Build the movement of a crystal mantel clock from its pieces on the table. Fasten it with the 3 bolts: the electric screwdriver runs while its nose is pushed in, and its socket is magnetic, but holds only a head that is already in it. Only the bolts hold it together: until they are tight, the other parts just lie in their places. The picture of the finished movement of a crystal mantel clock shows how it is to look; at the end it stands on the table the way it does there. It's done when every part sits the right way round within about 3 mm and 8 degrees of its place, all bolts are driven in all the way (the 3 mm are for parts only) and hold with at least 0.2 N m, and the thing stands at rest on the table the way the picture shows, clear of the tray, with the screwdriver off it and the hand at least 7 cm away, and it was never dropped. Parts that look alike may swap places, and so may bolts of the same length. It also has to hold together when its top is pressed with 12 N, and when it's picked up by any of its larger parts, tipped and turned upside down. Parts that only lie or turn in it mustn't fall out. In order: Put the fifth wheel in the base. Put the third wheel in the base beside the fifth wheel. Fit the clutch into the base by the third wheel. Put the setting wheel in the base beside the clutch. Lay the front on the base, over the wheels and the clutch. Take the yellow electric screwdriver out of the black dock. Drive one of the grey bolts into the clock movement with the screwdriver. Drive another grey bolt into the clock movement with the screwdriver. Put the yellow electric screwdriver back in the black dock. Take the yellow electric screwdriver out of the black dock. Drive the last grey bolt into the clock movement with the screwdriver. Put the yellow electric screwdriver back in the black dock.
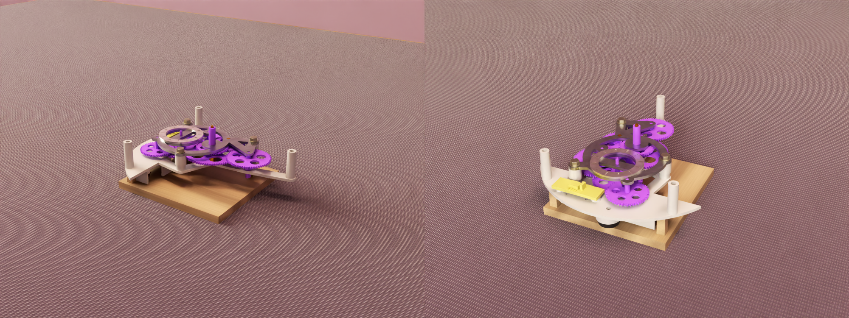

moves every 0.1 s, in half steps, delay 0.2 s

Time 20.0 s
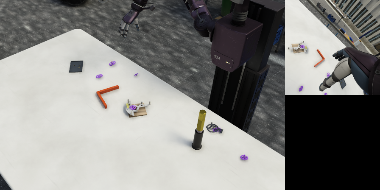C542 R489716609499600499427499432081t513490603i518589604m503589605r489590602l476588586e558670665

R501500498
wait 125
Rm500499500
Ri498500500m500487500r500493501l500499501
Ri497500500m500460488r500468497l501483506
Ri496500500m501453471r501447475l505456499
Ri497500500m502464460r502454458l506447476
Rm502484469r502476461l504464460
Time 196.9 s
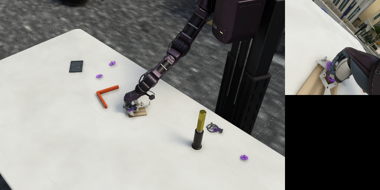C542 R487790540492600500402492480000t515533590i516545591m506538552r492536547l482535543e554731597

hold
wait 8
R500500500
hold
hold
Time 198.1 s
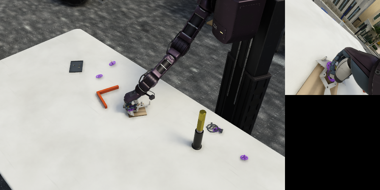C542 R487790540492600500402492480000t515533590i516545591m506538552r492536547l482535543e553731597

R498500499
hold
hold
hold
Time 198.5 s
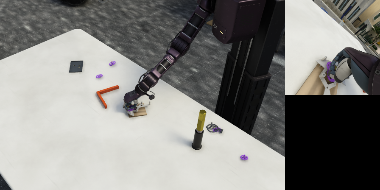C542 R486790540492600500402492480000t515533590i516545591m506538552r492536547l482535543e553731597

R499498497
R499500497
hold
hold
R500500500
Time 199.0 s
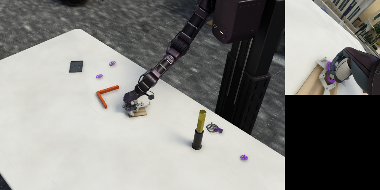C542 R486790540492600500402492480000t515533590i516545591m506538552r492536547l482535543e553730597

hold
hold
R501502498
R503502499
R504500500501500503500
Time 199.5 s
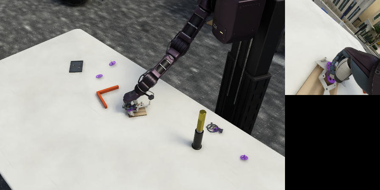C542 R486790540492600500402492480000t514533590i516545591m506538552r492536547l482535543e553730597

R506500501499500506500
R504502500496500510500
R504502500498500511500
R503500499
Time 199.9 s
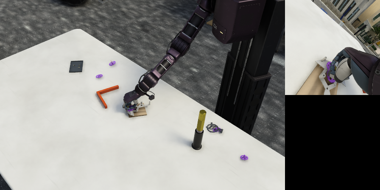C542 R486790540490600500403491480000t514533590i516545591m506538552r492536547l482535543e553731597

R503500499500500504500
R501500498499500502500
hold
hold
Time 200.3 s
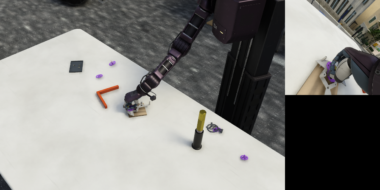C542 R486790540485599499403485480000t514533590i516545591m506538552r492536547l482535543e555732598

hold
hold
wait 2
Re549512460
hold
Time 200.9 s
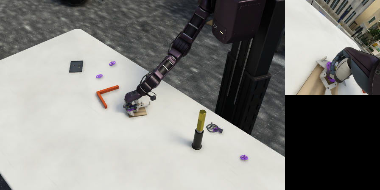C542 R486790540485599498403485480000t514533590i516545591m506538552r492536547l482535543e555732598

hold
hold
Rt501505497
R502494501
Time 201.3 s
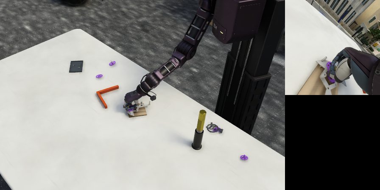C542 R486790540485599498403485480000t514533590i516545591m506538552r492536547l482535543e561733593

R503492499e495502508
hold
hold
hold
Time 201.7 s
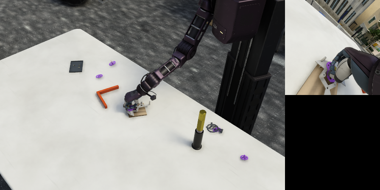C542 R486789540485599498403485480000t515534590i516545591m506538552r492536547l482535543e561734594

hold
hold
hold
hold
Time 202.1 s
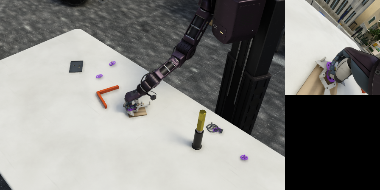C542 R486789540485599498403485480000t515534590i516545591m506538552r492536547l482535543e560734594

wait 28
Rt501504498
hold
hold
Rt500504498
hold
hold
hold
hold
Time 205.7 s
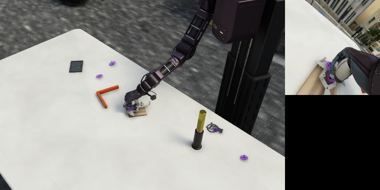C542 R486789540485599498403485480000t514534590i516545591m506538552r492536547l482535543e560734594

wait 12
Rt501504498
hold
hold
hold
hold
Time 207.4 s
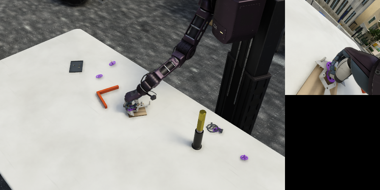C542 R486789540485599498403485480000t515534590i516545591m506538552r492536547l482535543e560734594

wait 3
R500500500498500496500
R501502503496500491500
R501502503495500490500e483496513
R501502503493498489500
R501502503496498491500
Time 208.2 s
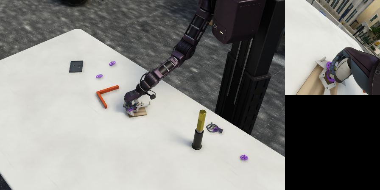C542 R486789541489599497403489480000t515534590i516545591m506538552r492536547l482535543e560733595

Re486496510
hold
Re489496510
R503500499
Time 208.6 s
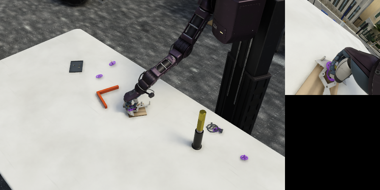C542 R487789541494600494402493479000t515534590i516545591m506538552r492536547l482535543e557733597

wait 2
R502500501
hold
R501502498
hold
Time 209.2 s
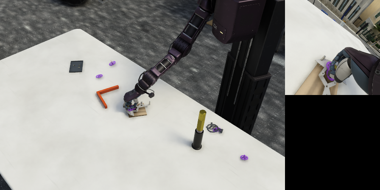C542 R487790541494600494402493479000t515534590i516545591m506538552r492536547l482535543e555732598

R503500499
R502498501
hold
hold
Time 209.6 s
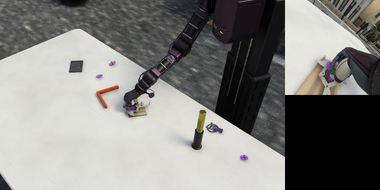C542 R487790541494600494402493479000t515534590i516545591m506538552r492536547l482535543e555732598

R501500498
hold
hold
hold
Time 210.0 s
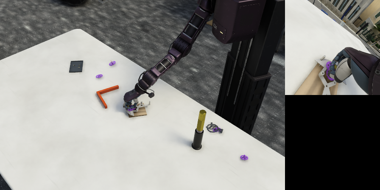C542 R487790541494600494402493479000t515534590i516545591m506538552r492536547l482535543e555732598

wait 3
R501500498
R499500497
R498500499
R498500499t500504498
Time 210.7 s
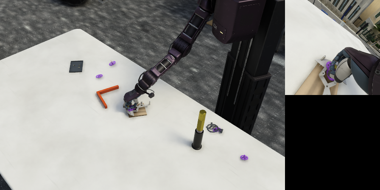C542 R487790541494600494402493479000t515534590i516544591m506538552r492536547l482535543e555732598

R500502500
hold
R499502497
hold
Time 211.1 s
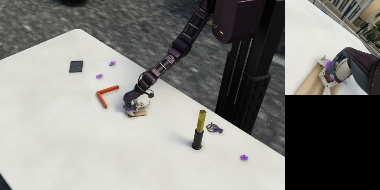C542 R486790541494600494402493479000t515534590i516544591m506538552r492536547l482535543e555732598

hold
R498502499
R498500499
hold
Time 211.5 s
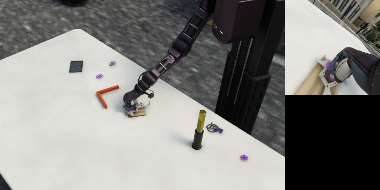C542 R486790541494600494402493479000t514533590i516544591m506538552r492536547l482535543e555732597

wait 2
R503502499
R504502500499500502500
R504500500499500506500
R504500500496500510500
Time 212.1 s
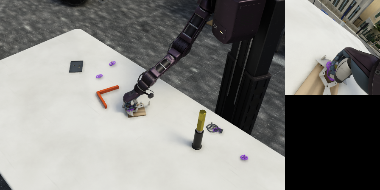C542 R486790541494600494402493479000t514533590i516544591m506538552r492536547l482535543e555732597

R504502500496500510500
R504502500497500508500t501504498
hold
hold
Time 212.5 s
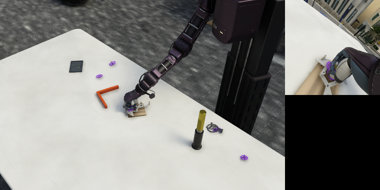C542 R486790541489599492403488480000t514534590i516545591m506538552r492536547l482535543e557733599

hold
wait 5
Re541508460
hold
hold
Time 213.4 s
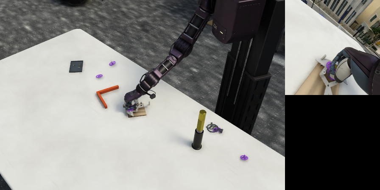C542 R486790541487599492403486480000t514534589i516545591m506538552r492536547l482535543e557734599

Ri501495498
Rt500502499i500497499
R500500500t500501500i500499500
Rt500498500i500502500e494500506
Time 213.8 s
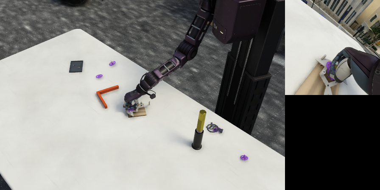C542 R486790541487599492403486480000t515534589i516545591m506538552r492536547l482535543e562734594

Rt500496500i500504500
hold
hold
hold
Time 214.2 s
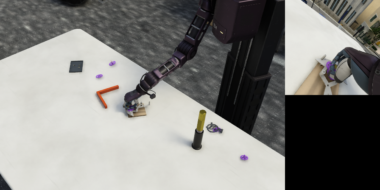C542 R486790541487599492403486480000t515533589i516546591m506538552r492536547l482535543e562735595

Rt500498501
R501494498
R501486498e496500507
R501476498t500500501i500501500m500499502r500500501l500500501
R500466500i499501500m500500505r500499503l500499503e487500520
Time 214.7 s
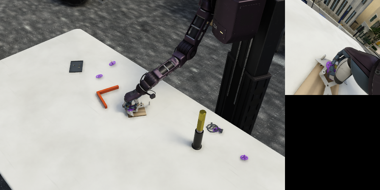C542 R486790541487599492403486480000t515530589i516549591m506538552r492536547l482535543e562735595

R501464503m500500506r500498506
R499466509t500499500m500500505r500499504l500499504e490502524
R500472512t500499500m500499504
R502478513m500499503r500500502l500500502
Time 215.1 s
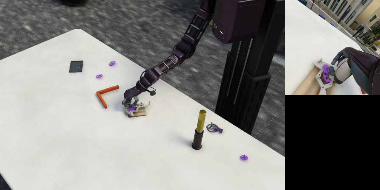C542 R486784541487599492403486480001t515530590i515550591m506537557r492535550l482534545e560735598

R501486510m500500503
Rl500500501
R500498500r500499502l501499502
hold
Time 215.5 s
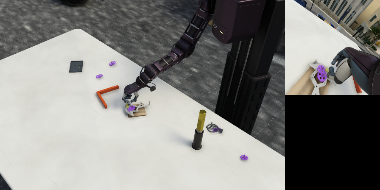C542 R486780544487599492403486480001t515529590i515550591m506536561r492534553l482533548e560735602

Rr500500502
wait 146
R503496502502494501500
R511490505503480499500e484500537
R518486509503468499500e473496559
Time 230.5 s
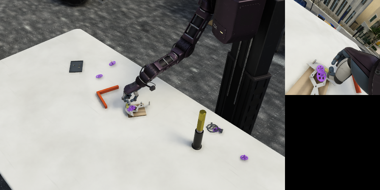C542 R486780544487599492403486480002t515529590i515550591m506537562r492534556l482532550e560735602

R521484511504462498500
R521484511504458498500
R522484509504458498500
R520484510503460499500i500501500
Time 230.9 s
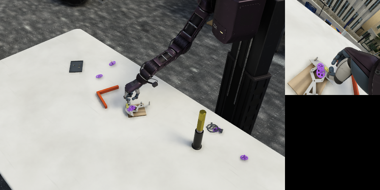C542 R488778545489599492408486462002t515529590i515550591m506537562r492534556l482532550e557735611

R520482510503458499500
R519482512503458499500
R519482512504460498500
R521484511504460498500t500499500
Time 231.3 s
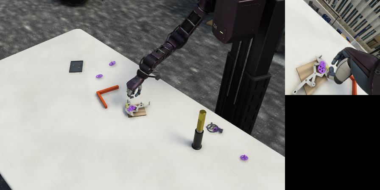C542 R492774547491599492422488438002t515529590i515550591m506537562r492534556l482532550e552733620

R522484509503460499500
R518486509503466499500
R510490506501480498500
R504496500501492498500
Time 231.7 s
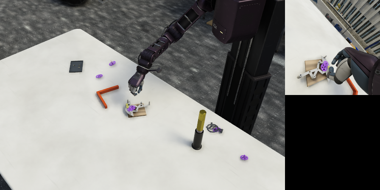C542 R496771550494599492442490419003t515528590i515551591m506537562r492534556l482532550e547728628

hold
hold
hold
hold
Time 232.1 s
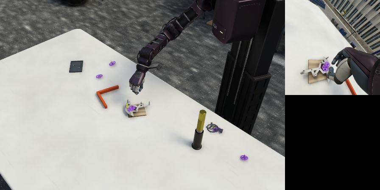C542 R497770551495600492450491414003t515528590i515551591m506537562r492534556l482532550e545726630

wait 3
B502495500
B506486500
B511476500
R496502507 B516467499
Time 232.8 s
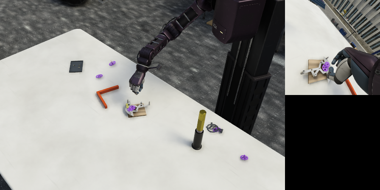C542 R497770551495600492450491414003t515528590i515551591m506537562r492534556l482532550e545726631

B520459499
B522453499
B525446499
B527442499
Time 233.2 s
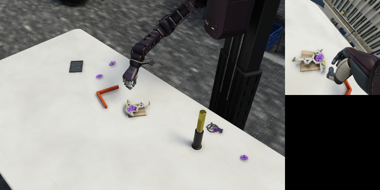C542 R487770562495600492450491414003t515528590i515551591m506537562r492534556l482532550e535726642

B528440499
B528440499
B528440499
B527443500
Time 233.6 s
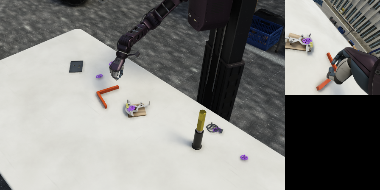C542 R468770583495600492450491414003t515528590i515551591m506537562r492534556l482532550e516726662

B526446500
B523451499
B519458499
B516466499
